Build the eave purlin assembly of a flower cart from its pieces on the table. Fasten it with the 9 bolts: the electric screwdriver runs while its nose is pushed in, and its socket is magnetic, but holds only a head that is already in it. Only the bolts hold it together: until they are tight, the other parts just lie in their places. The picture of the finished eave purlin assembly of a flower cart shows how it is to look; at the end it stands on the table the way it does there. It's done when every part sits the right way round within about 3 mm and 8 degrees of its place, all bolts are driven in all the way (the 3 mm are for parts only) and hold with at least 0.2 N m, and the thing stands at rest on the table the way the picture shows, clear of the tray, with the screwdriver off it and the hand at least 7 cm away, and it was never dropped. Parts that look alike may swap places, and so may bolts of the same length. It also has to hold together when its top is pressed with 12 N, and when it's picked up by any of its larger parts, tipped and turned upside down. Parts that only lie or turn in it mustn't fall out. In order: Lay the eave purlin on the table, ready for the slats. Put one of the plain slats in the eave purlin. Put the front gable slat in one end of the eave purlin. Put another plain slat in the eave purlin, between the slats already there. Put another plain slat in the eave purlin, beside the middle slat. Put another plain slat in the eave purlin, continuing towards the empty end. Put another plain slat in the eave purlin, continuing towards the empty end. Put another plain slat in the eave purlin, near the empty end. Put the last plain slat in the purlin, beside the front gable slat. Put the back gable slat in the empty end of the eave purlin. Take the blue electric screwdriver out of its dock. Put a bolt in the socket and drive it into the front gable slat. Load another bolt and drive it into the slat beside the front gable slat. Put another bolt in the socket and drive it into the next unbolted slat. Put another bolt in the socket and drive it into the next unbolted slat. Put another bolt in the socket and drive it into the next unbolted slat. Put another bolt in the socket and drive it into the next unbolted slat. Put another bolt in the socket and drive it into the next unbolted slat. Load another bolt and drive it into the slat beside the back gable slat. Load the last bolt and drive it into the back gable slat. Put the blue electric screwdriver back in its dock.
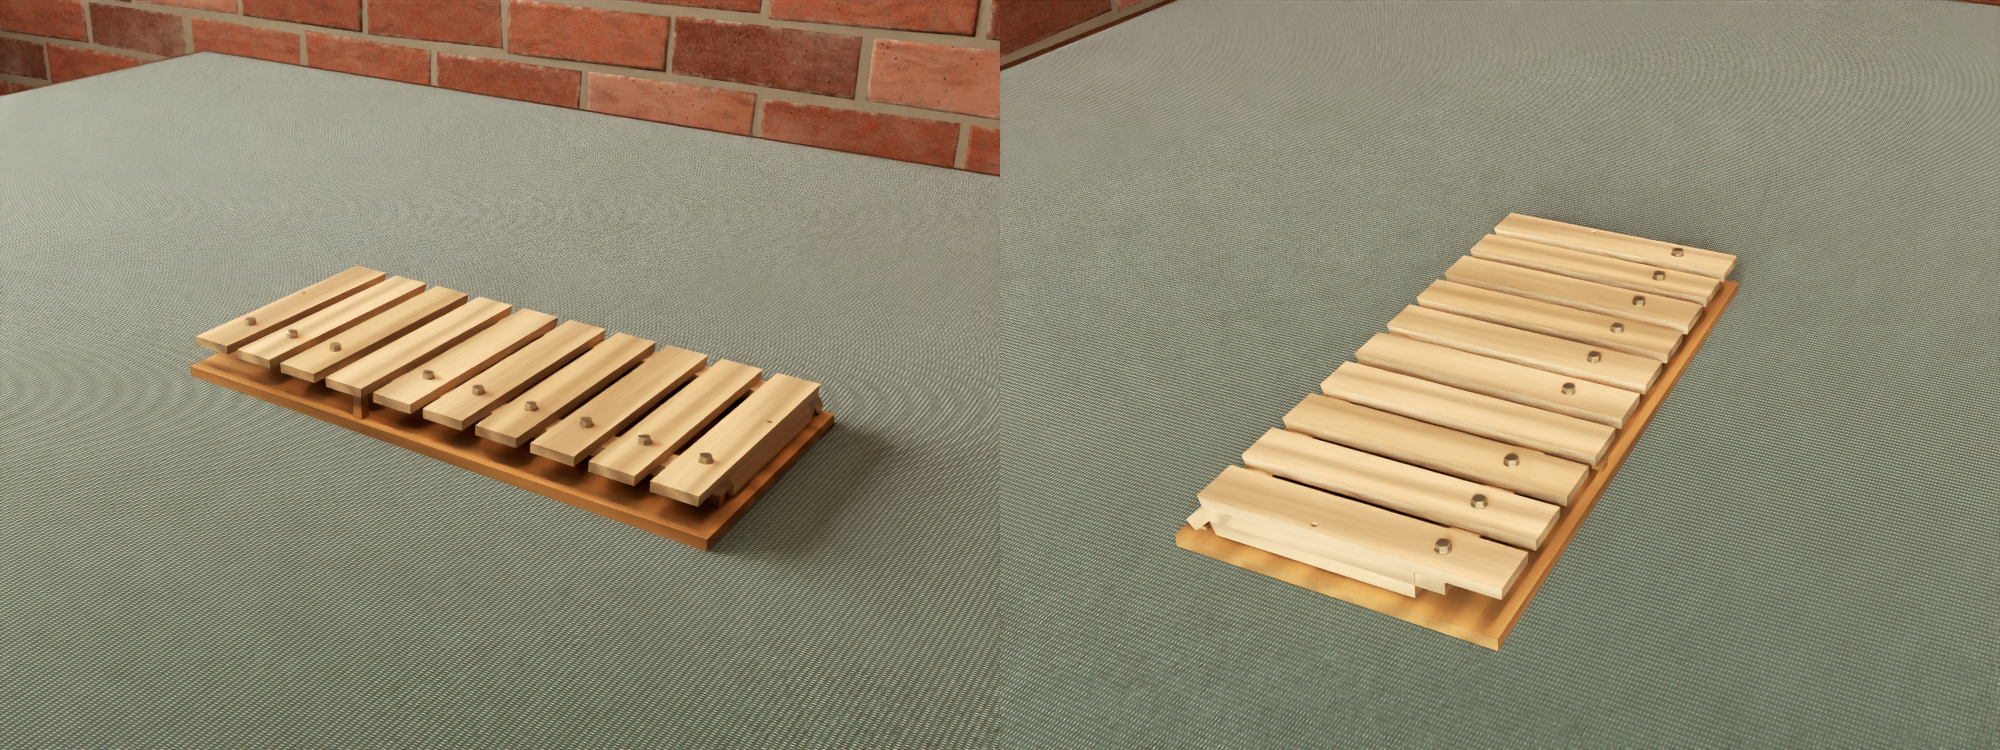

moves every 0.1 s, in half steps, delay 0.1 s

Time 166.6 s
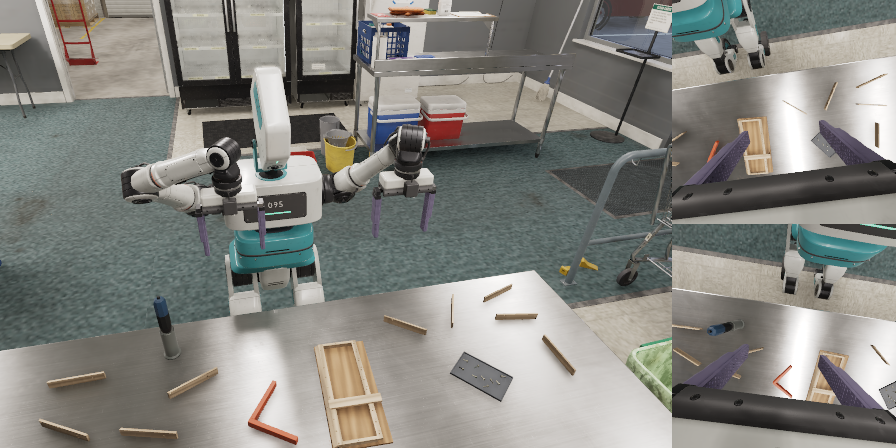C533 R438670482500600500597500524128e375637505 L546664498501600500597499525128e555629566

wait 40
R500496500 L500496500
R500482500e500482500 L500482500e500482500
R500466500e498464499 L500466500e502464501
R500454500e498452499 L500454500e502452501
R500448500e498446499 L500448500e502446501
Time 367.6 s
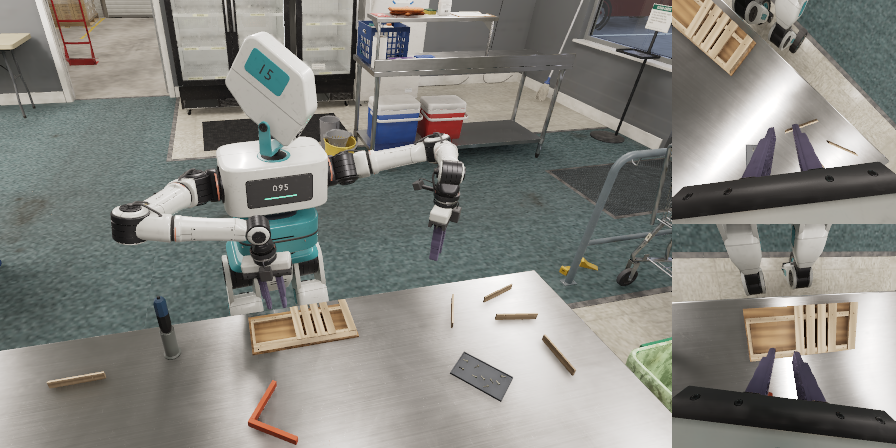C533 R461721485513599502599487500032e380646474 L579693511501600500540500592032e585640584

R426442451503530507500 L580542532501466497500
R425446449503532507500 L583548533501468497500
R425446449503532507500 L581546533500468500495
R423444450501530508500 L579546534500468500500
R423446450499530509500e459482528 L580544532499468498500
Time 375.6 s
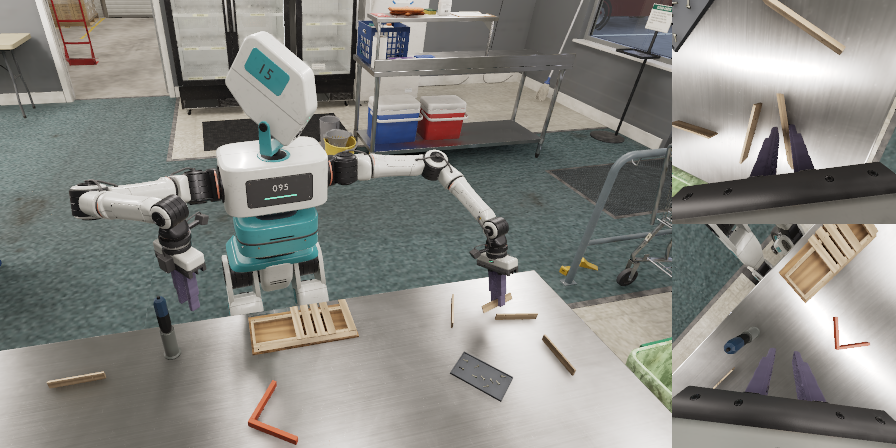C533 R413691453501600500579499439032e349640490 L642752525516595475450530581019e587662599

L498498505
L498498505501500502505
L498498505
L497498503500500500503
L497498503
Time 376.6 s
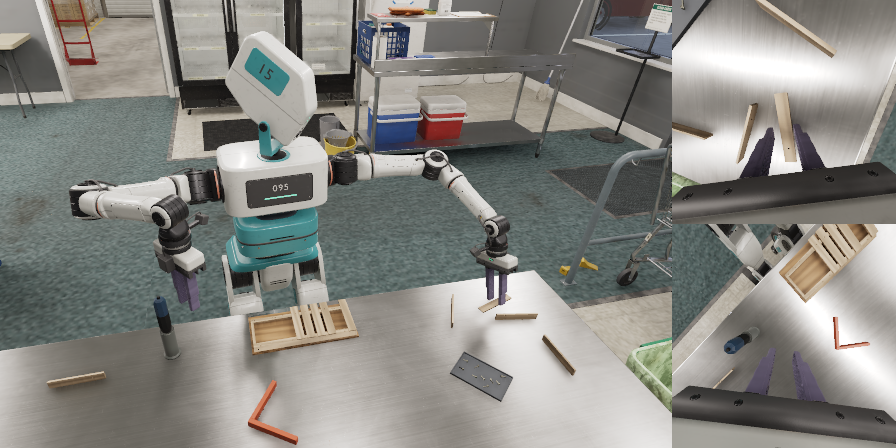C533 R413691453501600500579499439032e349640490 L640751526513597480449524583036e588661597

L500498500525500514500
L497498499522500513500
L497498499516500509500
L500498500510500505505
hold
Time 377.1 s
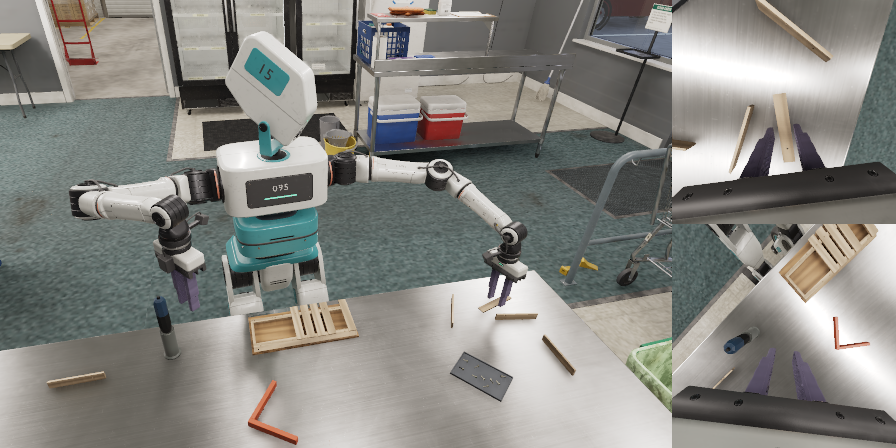C533 R413691453501600500579500439032e349640490 L640750526501600499447501585036e588661578

hold
hold
L501500502500500500505
L500500500500500500497
hold
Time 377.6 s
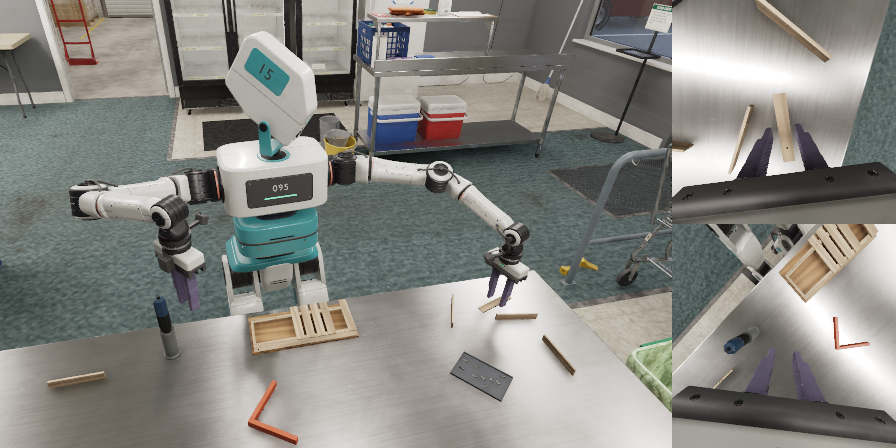C533 R413691453501600500579499439032e349640490 L640750526500600501447499585041e587661576

L500500500
hold
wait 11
L500504500500500500503
L498510501
L498514501500500500496
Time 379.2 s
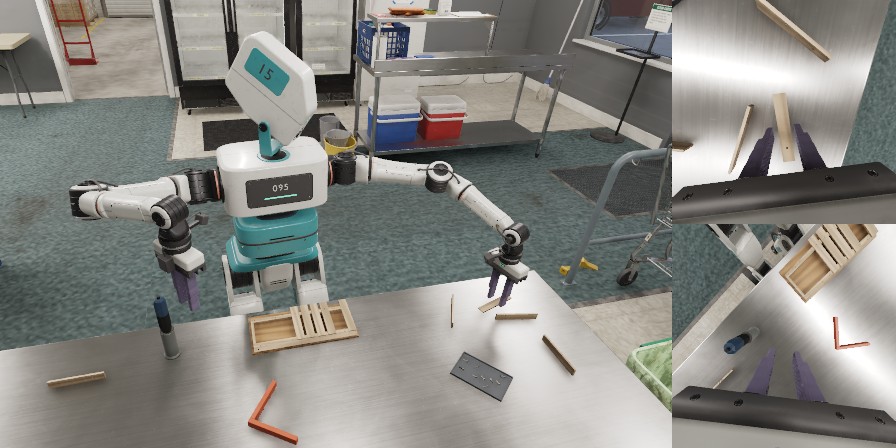C533 R413691453501600500579499439032e349640490 L640751526500600501447499585038e587662576

L500514500
L502510499
hold
hold
L500500500500500500466
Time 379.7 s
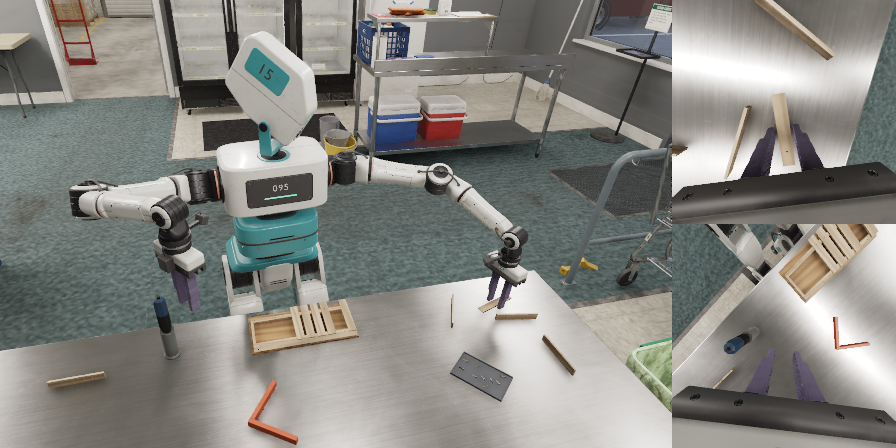C533 R413691453501600500579499439032e349640490 L640753527500600501447499585034e587663575

hold
hold
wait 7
L498494501
L498484501
L500466500
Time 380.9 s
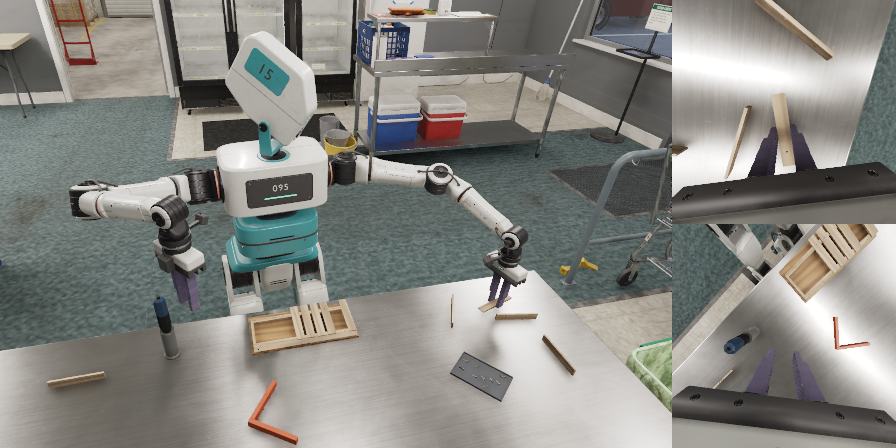C533 R413691453501600500579499439032e349640490 L640753527500600501447499585023e587663575

L500446500
L499434498
L500430500e500470511
L500440500
L498458501
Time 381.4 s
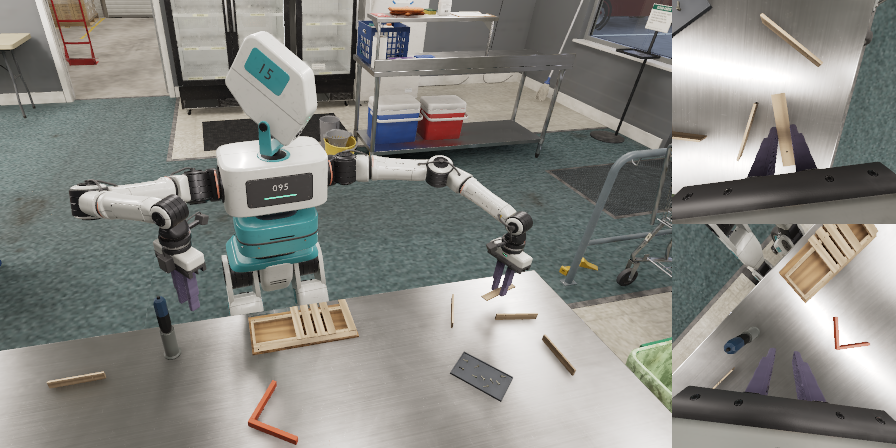C533 R413691453501600500579500439032e349640490 L640738526500600501447499585023e588657579

L499478503
L500490500
hold
hold
hold
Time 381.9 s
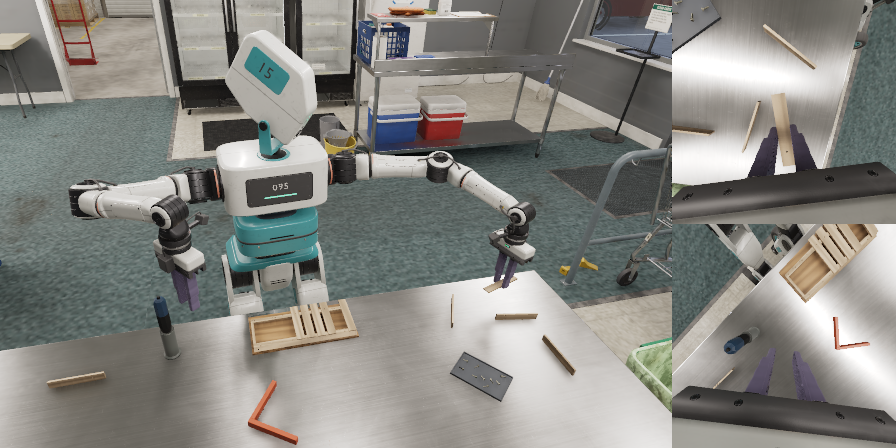C533 R413691453501600500579500439032e349640490 L640732527500600501447499585023e588654580

B500500498
R491500504500502500500 L497500486500502500500 B500500486
R471500509500508500500 L487500456500506500500 B500500468
R452500515500512500500 L475498426500512500500 B500500453
R449502518500512500500 L469498424501512497500 B500500449
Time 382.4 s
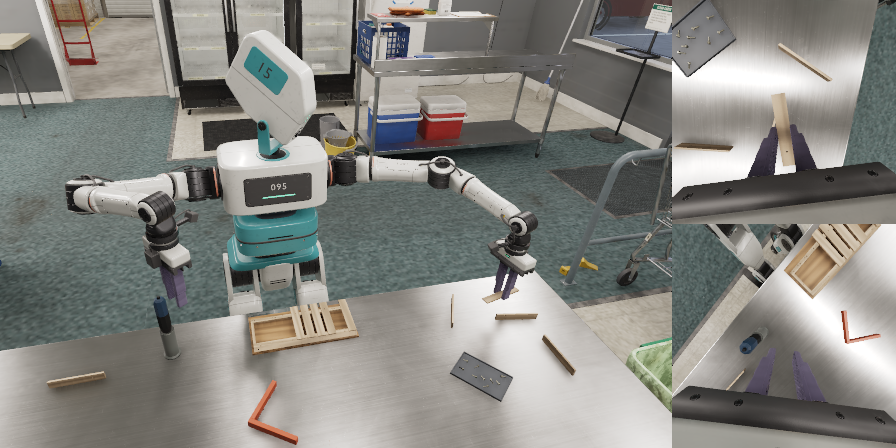C533 R401691458500600500572500431032e343641496 L634732508499600501456499590023e587655570

R468500513 L480500454 B500500456
R500498500500500500500 L504500503 B500500472
R532498484501492502500 L527502547498494501500
R548500476501488502500 L540502571497488502500
R545500478500490500500 L535502566499488503500
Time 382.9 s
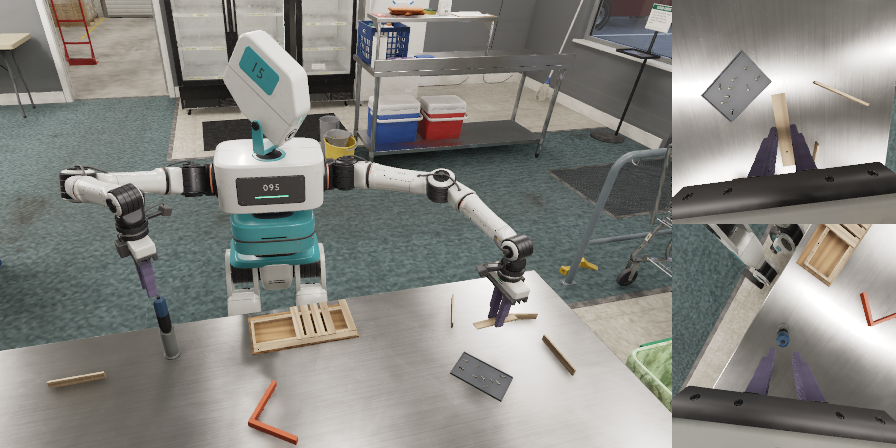C533 R387691464500600500564500423032e331642514 L624732487501600501467499594023e583655548

R525500487500494500500 L518498538
R509500495 L505498513
hold
R500500500 L501500502
hold
hold
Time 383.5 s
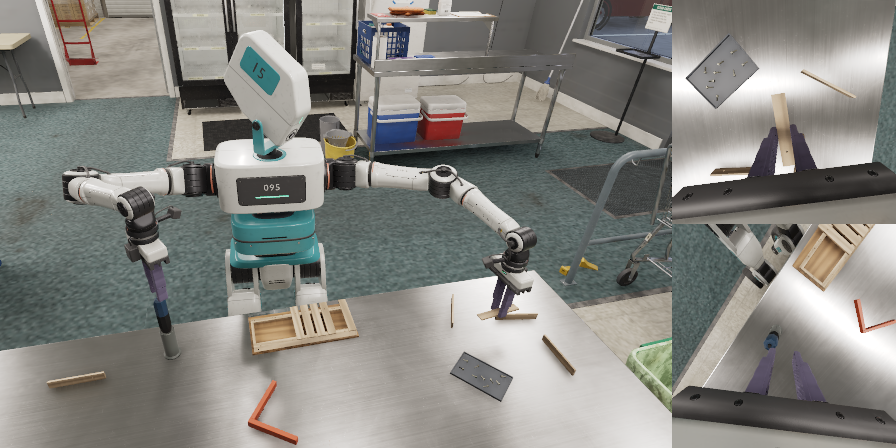C533 R392691461500600500567500426032e335640508 L628732494500600502463499593023e586655556

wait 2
E490502
E466507
E433513
E401519
E376523
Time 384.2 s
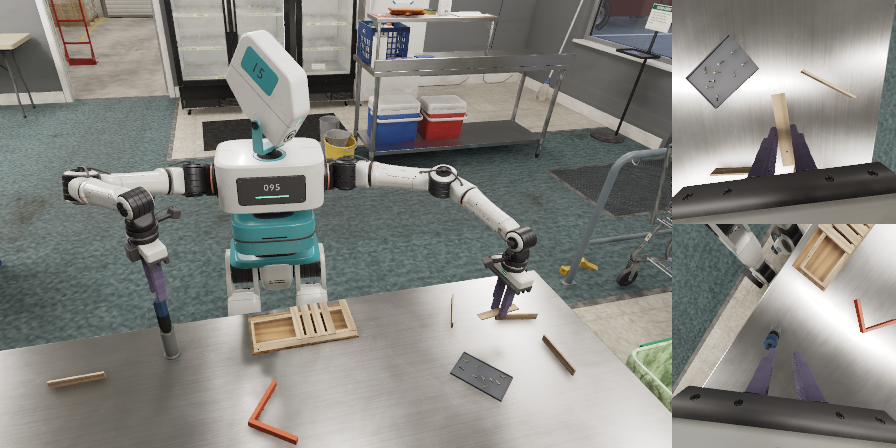C533 R392691461500600500567500426032e335640508 L628732494500600502463499593023e586655556

E361526
E360526
E372524
E396520
E429514
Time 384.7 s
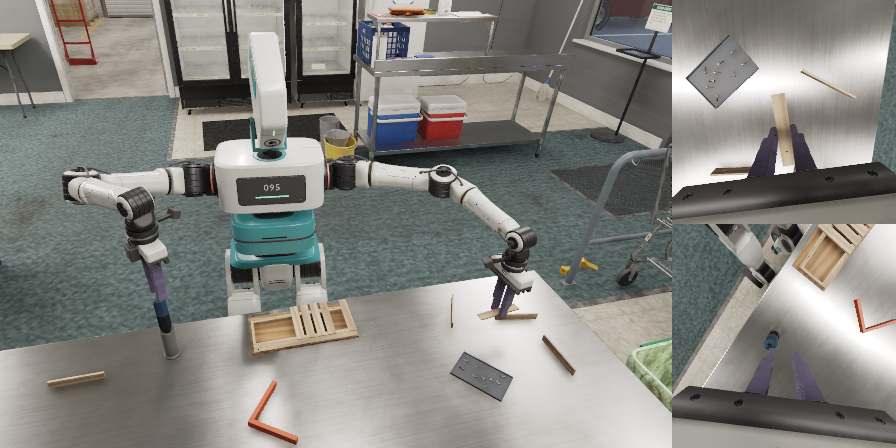C533 R392691461500600500567500426032e335640508 L628732494500600502463499593023e586655556

hold
hold
hold
hold
hold
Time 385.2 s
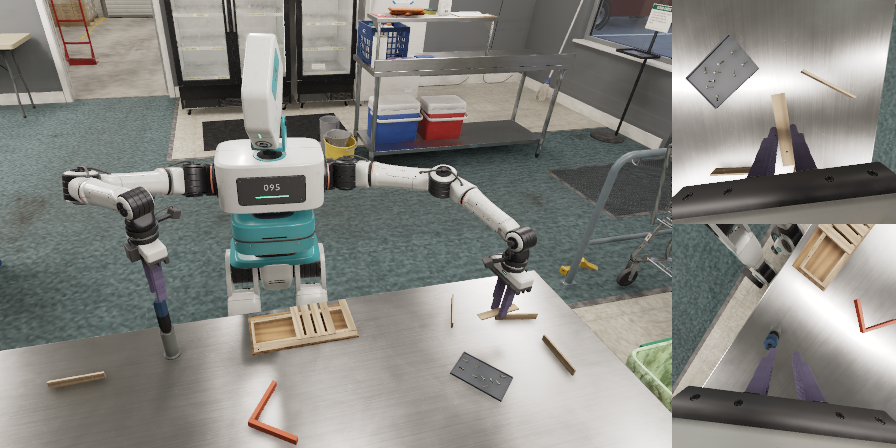C533 R392691461500600500567500426032e335640508 L628732494500600502463499593023e586655556

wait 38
L498500500
L490498500500498500500
L476496501500494500500
L458494500500488498500
L438492499500484498500
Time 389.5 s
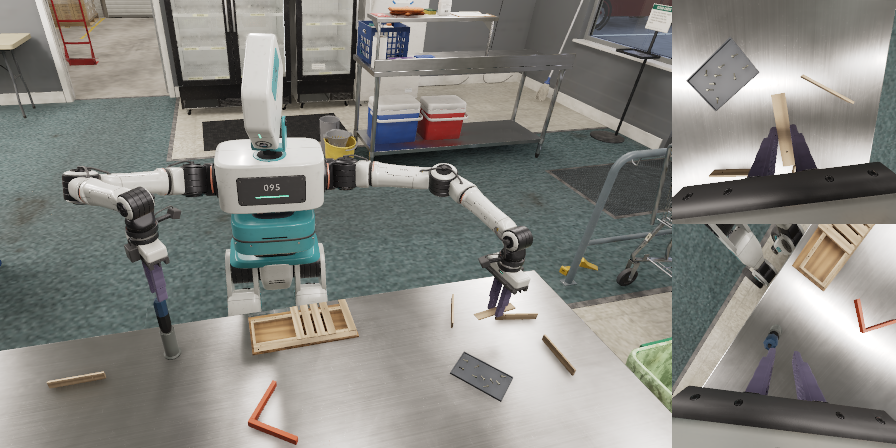C533 R392691461500600500567500426032e335640508 L624732494501600502460499592023e586655558

L418488500500480500500
L406484500500476500500
L400486499502474500500
L400490499502474500500
L400494499500474500500
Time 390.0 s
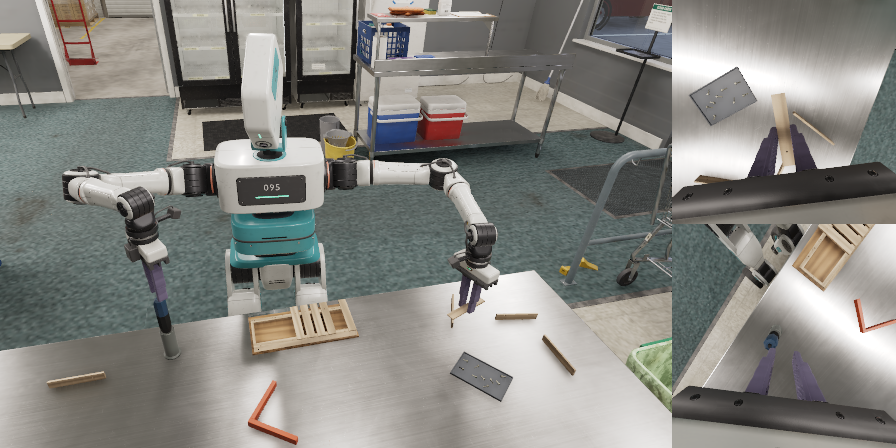C533 R392691461500600500567500426032e335640508 L600728494503600502442500581023e588655568

L398498499500472498500
L398502501500472500500e497490488
L398506503500474500500
L398506501500474500500
L398506499500474498500
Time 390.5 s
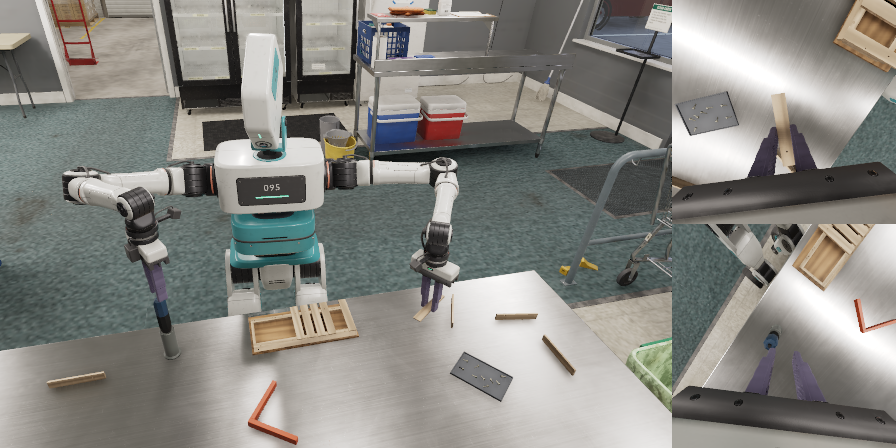C533 R392691461500600500567500426032e335640508 L572728494505600502423502564023e588653567

L398504497500474498500
L398504499500474498500e485478447
L400506499500474500500
L400504499498474500500
L398504499498474498500
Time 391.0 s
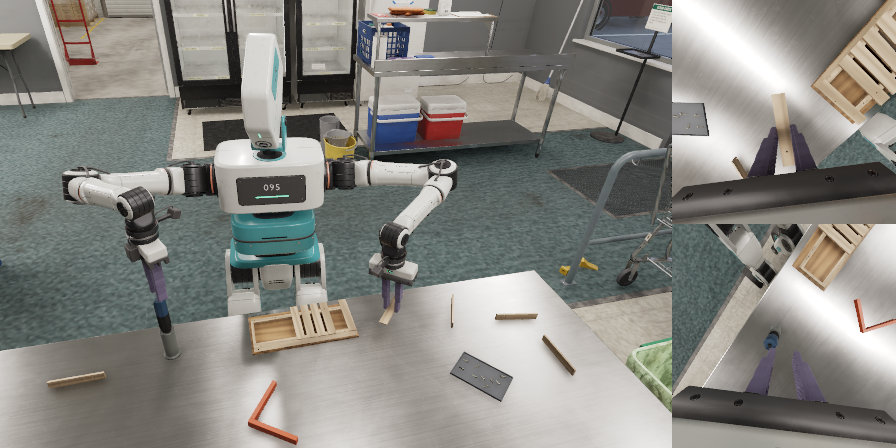C533 R392691461500600500567500426032e335640508 L544730494507600503410505543023e584649553

L400502497498474498500e460476426
L400502499498472498500
L400502501498472498500
L398504501498474498500
L398508499498474498500
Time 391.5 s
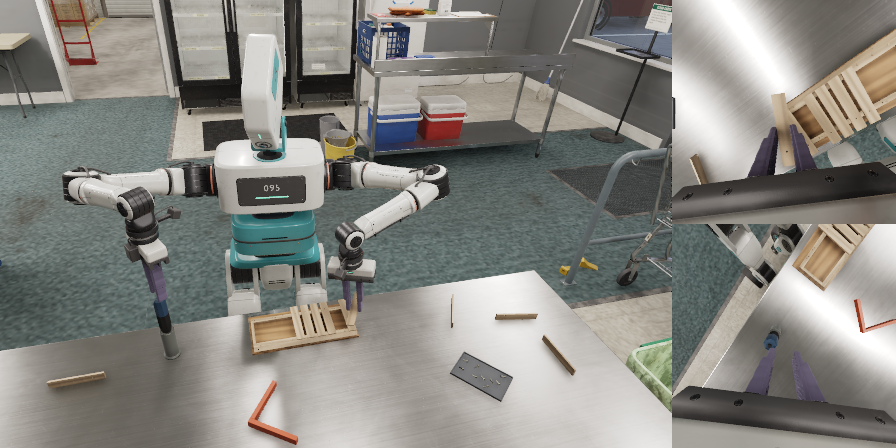C533 R392691461500600500567500426032e335641508 L517730494509600503402508519023e573644532

L400510499498474498500
L402514499498474498500e421494434
L404518498496474498500
L404520498496474498500
L404520498498476500500
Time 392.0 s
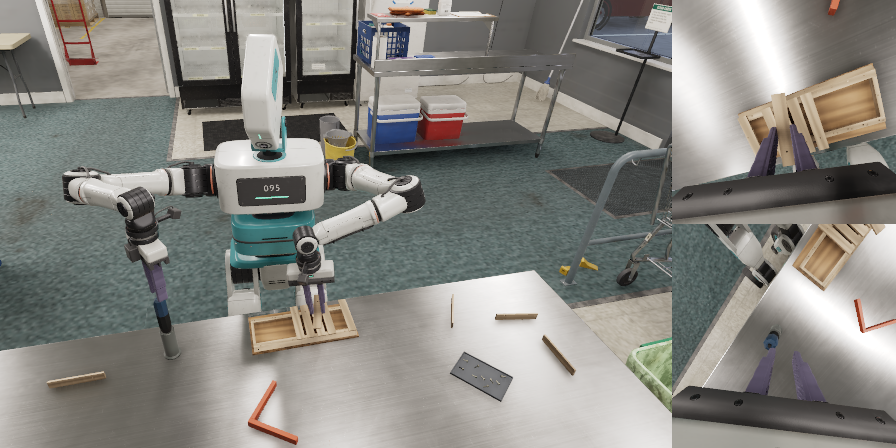C533 R392691461500600500567500426032e335641508 L489734494512599503401512494023e551642512

L410522498498478500500
L428524499496480498500
L446524499496486498500
L468524499498492500500
L484524499
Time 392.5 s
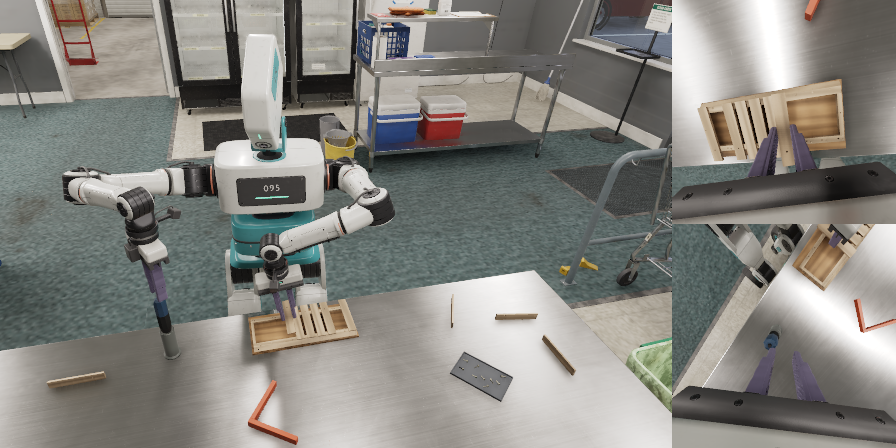C533 R392691461500600500567500426032e335641508 L470740493513599504404513477023e530647502

L494522500
L498518500
L500512500
L500508500500498500500
hold
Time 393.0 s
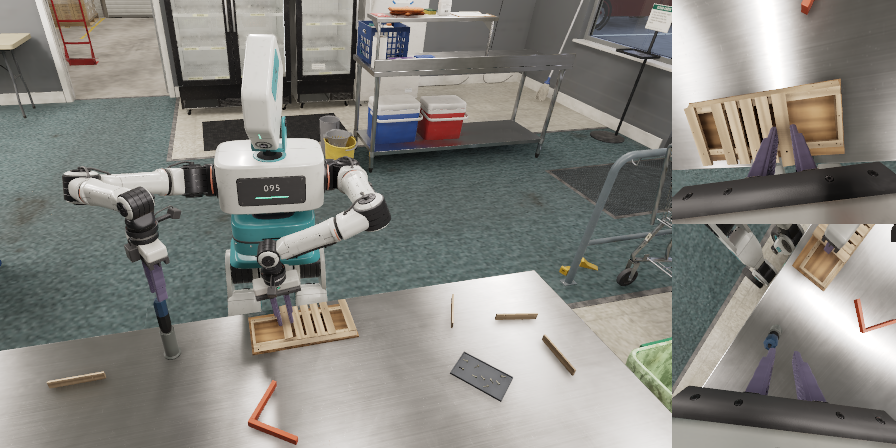C533 R392691461500600500567500426032e335641508 L468745493512599504404513476023e527650501

hold
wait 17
L500502502
L502504502500500498500
L502506502502500496500
L502508502502500496500
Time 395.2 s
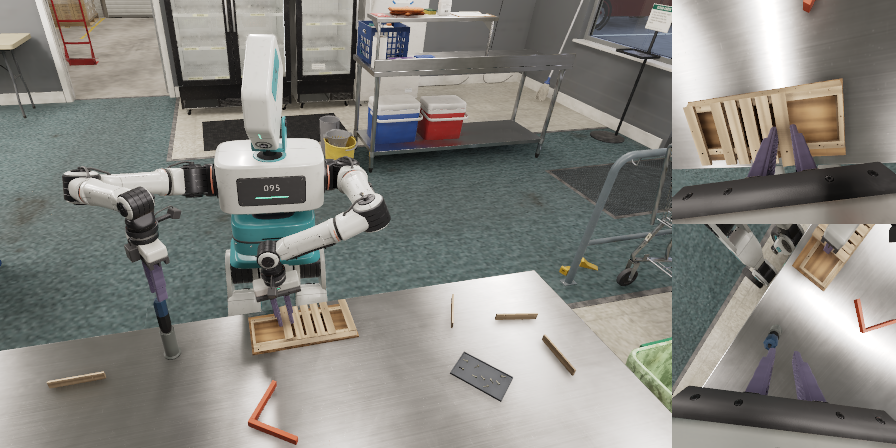C533 R392691461500600500567500426032e335641508 L468746494513599504404514475023e527651501

L504508502
L502506500500500498500
L500504500
L500502500
hold
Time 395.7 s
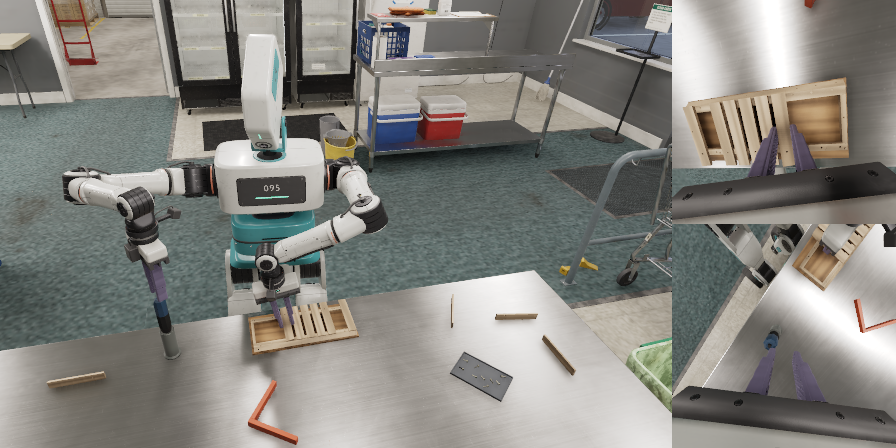C533 R392691461500600500567500426032e335641508 L468748494515599505404516475023e525652500

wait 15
L500500500500500500515
L500500500500500500509
hold
hold
hold
hold
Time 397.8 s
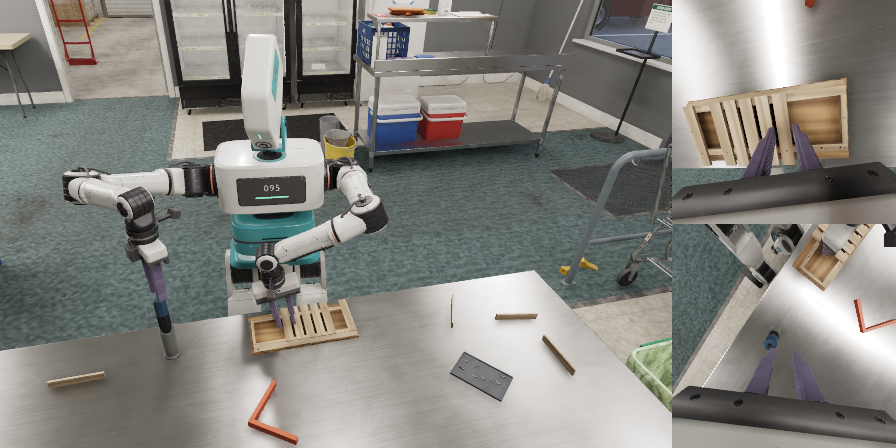C533 R392691461500600500567500426032e335641508 L468748494515599505404516475032e525652500

L500500500
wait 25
R500494500 L500496500
R498488500 L500488500
R488484497500502500500 L502474500
R476486491500504500500 L504460500
R457496486500508500500 L512448497500494500500
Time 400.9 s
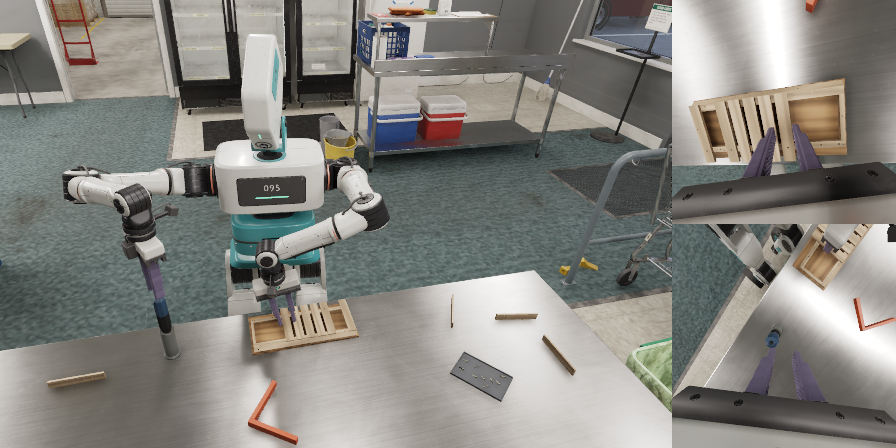C533 R390689461500600500566500425032e335640509 L469744494515599505404516475032e526650501

R439512483500512500500 L526438497498488502500
R429530479500516500500 L538432496496484502500e549452524
R425546477500516500503 L552432496496478502500
R423558478500518502500 L560436493496474504500
R423562478498518502500 L568440493496472504500
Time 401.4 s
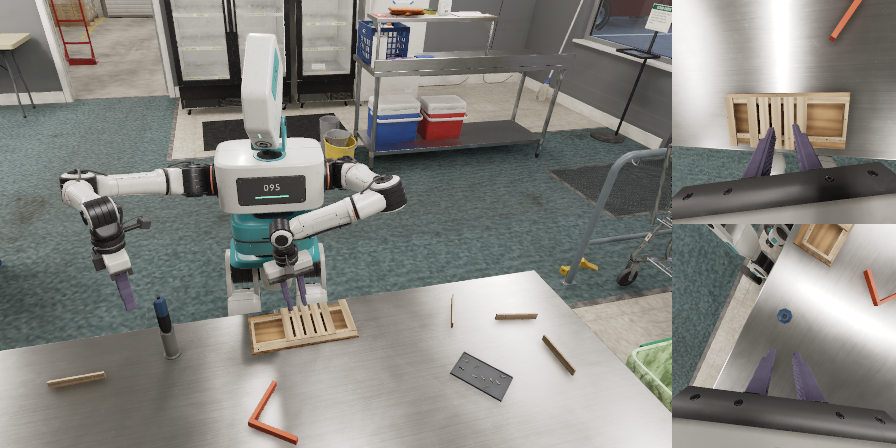C533 R372696456501600500556500417032e330645514 L478726493512599503409512461032e537639506

R425564477498516502500 L574444493496472502500
R425566475500518500496e487518519 L574448493496472502500
R427566475500518500500 L576450488498472504500
R429564477498516502500 L580450488498472504500e561484557
R433566479498516502500 L582448488496470502500
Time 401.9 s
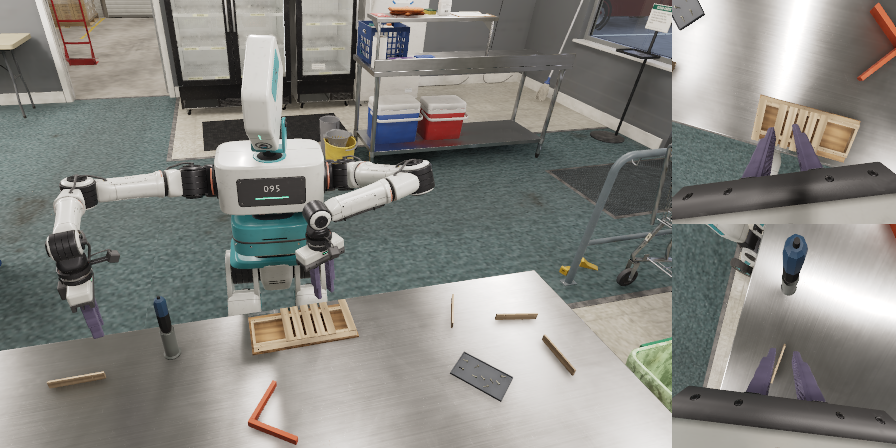C533 R352714449500600501541500409031e325651519 L499711490507600502422506437032e558634521

R435570479498518500500 L580448488496470502500
R441574479498516500500 L582450488498472504500
R449574482498514500500 L582452488498472504500
R463566488500510502500 L584458488498472502500
R476556491500508502500 L584464488498472502500
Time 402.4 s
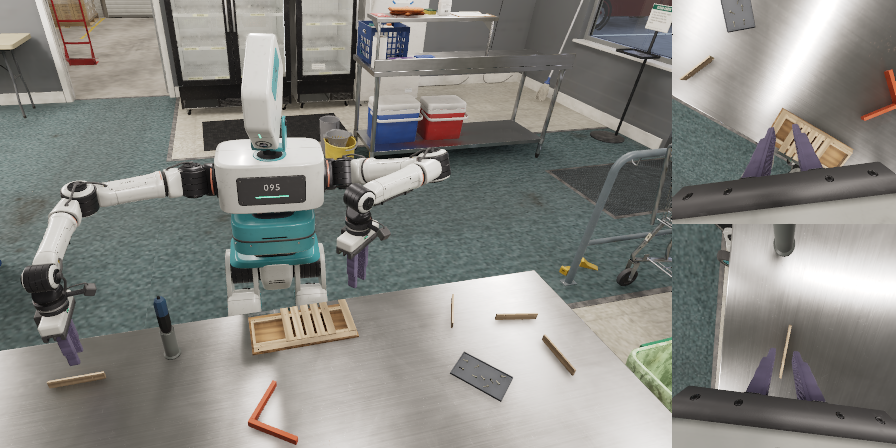C533 R335734444500600500527500404031e325656518 L521697487502600500443501418032e572633537

R486542495 L578472490498474504500
R496526498498502500500 L566480493498478502500
R500512500 L550486496500484500500
R500504500 L532492497500490500500
L516498497
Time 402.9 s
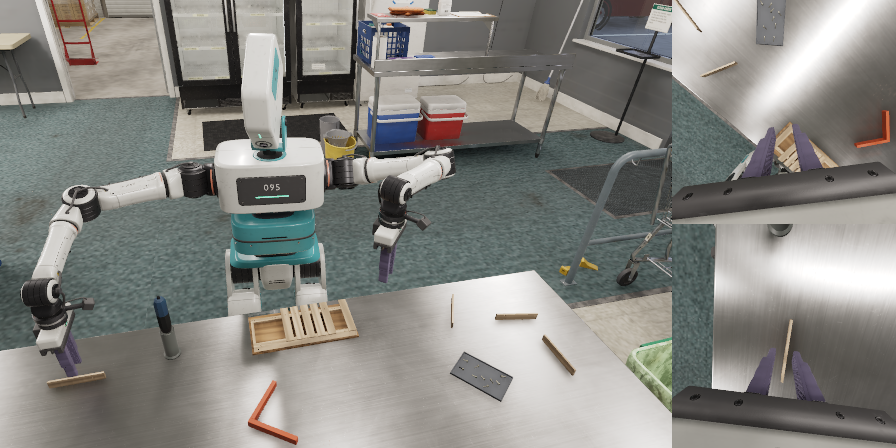C533 R333742443500600500524500403031e326659516 L539691485499600499460499408032e579635547

hold
L500500500
hold
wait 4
L500500500500498500500
hold
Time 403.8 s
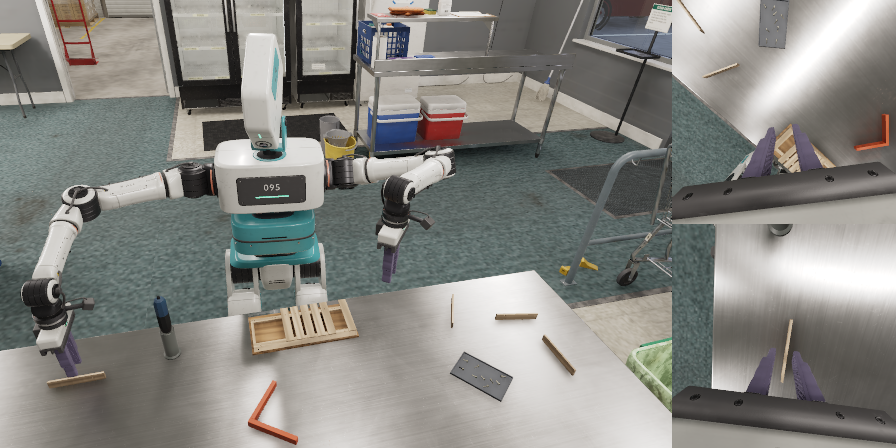C533 R333742443500600500524500403031e326659516 L540691485499600499461499408032e579636548

hold
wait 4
R500502500500500500503
R500506498
R498514496500500500496
R498524494500498500500
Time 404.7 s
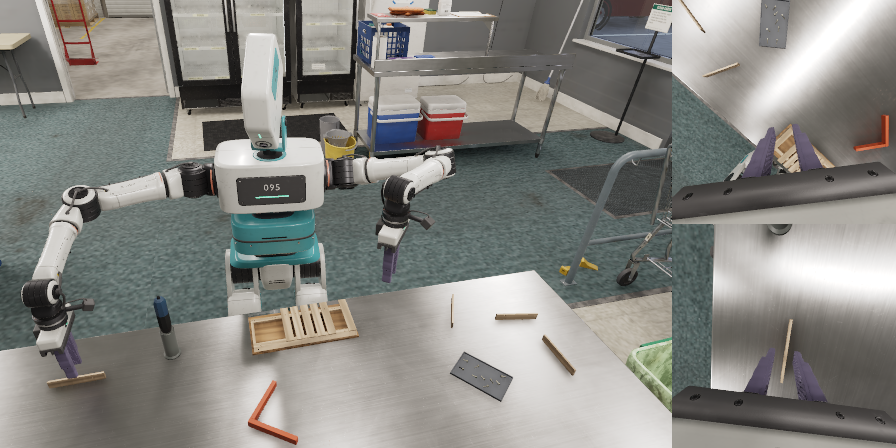C533 R333743443500600500524500403034e326659516 L540691485499600499462499408032e579636548

R498530494
R498532494
R498532498
R500524498
R500514500
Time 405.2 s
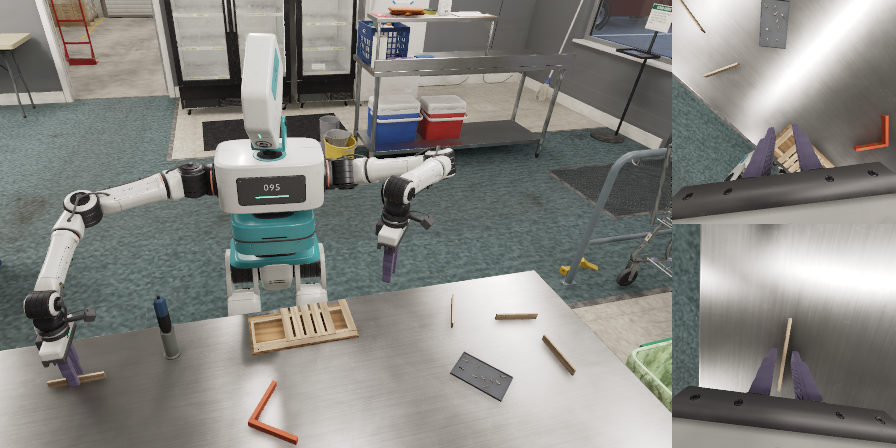C533 R332751442500600500525500403027e328661514 L540691485499600499462499408032e579636548

R500506500
hold
hold
R500500500500500500473
hold
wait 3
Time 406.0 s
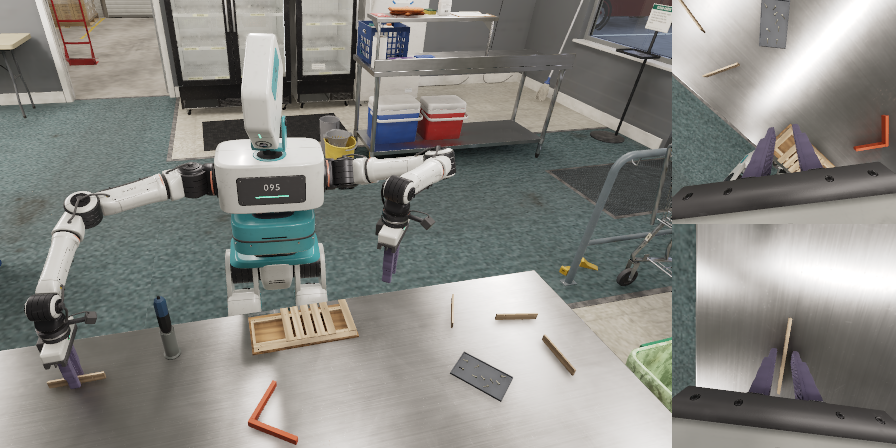C533 R332753442500600500525500403021e328662513 L540691485499600499462499408032e579636548

hold
hold
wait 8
R500500500494500500500
R500500500488500497500
R498500502480500495500
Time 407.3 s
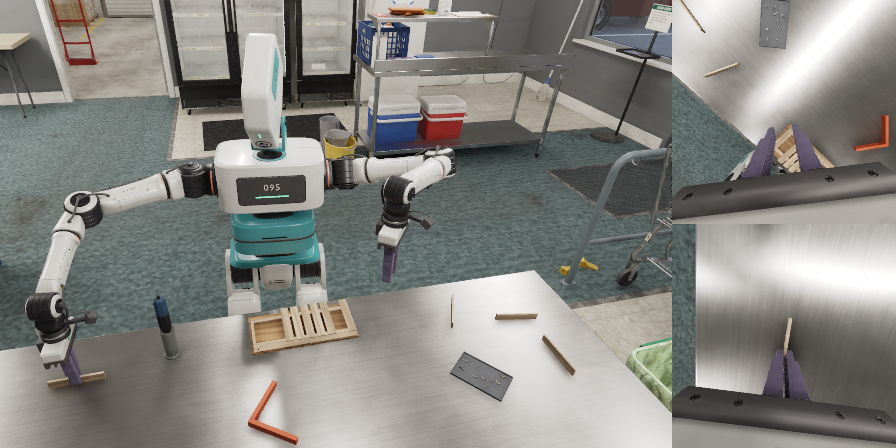C533 R332752442500600498525498403004e327662514 L540691485499600499462499408032e579636548

R498500502474500493500
R500500502472500493500
R500500502474500493500
R502500502482500493500
R500500500488500497514
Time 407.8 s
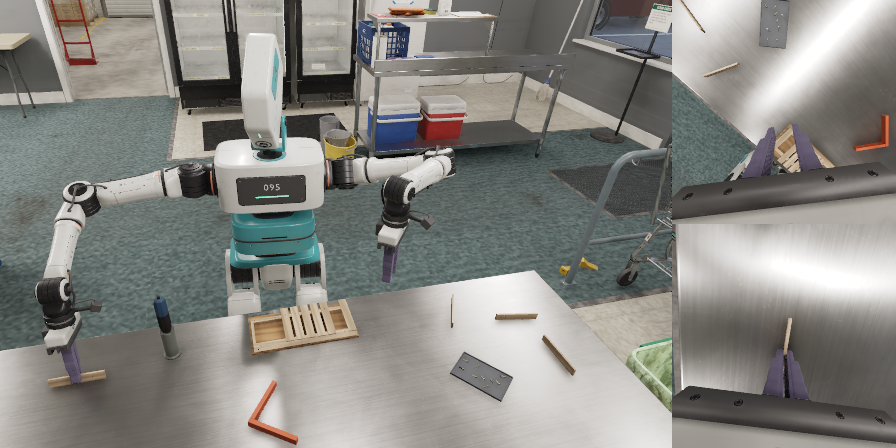C533 R332752442506597475524474406004e319662530 L540691485499600499462499408032e579636548

R500500500494500498505
R500500502498500500509
R498500504
R498500504
R500498506502498500506
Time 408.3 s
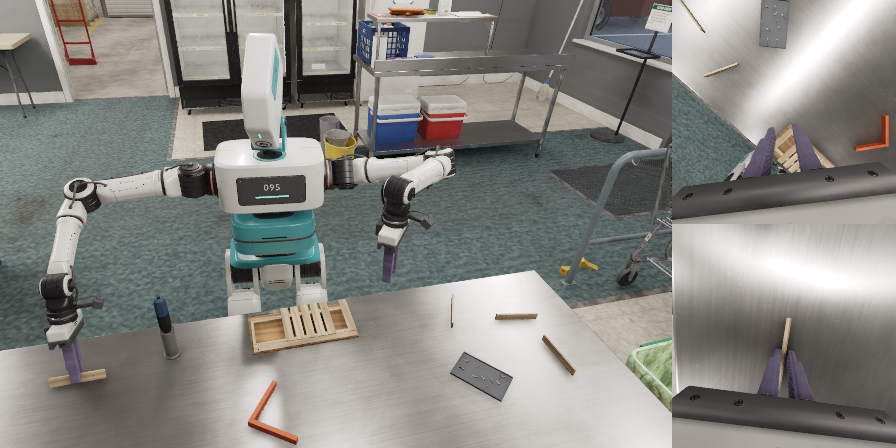C533 R332752443507595469524468408014e318662533 L540691485499600499462499408032e579636548

R500498506502498500512
R498498504500500500500
R498498504500502500505
R498498506
R498498506500500500503
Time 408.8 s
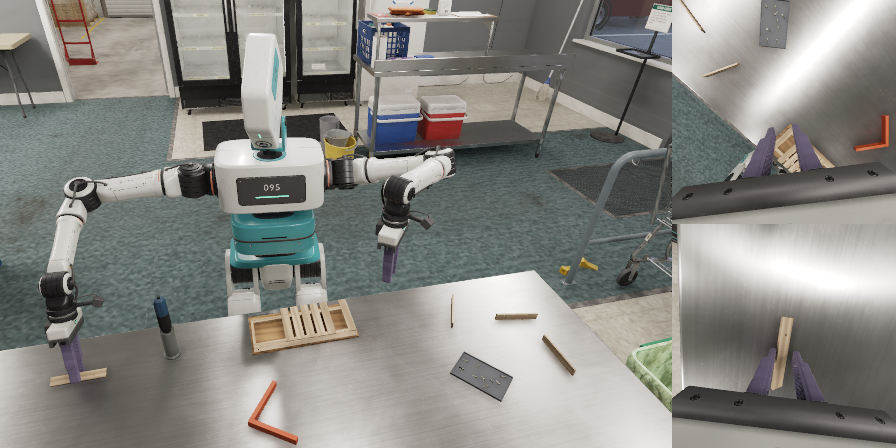C533 R332752444507595470524469408030e318662535 L540691485499600499462499408032e579636548

hold
R500500502
R500500502502500500500
R498500502508500502500
R500498500516500503500
